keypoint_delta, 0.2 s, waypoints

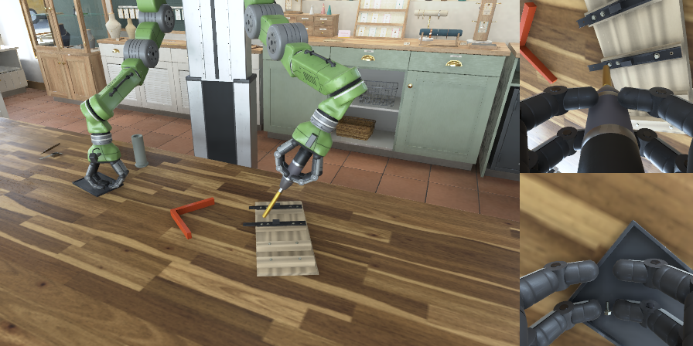R -495 585 1048, 1 99 -17, -100 0 -4, 10, tips 18 -13 131, 18 13 131, -18 13 131, -18 -12 131. L 65 429 810, -48 88 -3, 83 45 -32, 14, tips 19 15 129, 18 -14 130, -18 -9 129, -18 11 130. Base. Camera 589, -1 46 89, 100 1 0

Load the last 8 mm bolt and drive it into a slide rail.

R500504499497501500506501501t500501500i500499500m500500501r500499500 L500498499489494506511507497t500493495i501513491m501503500r501493496 B499500500
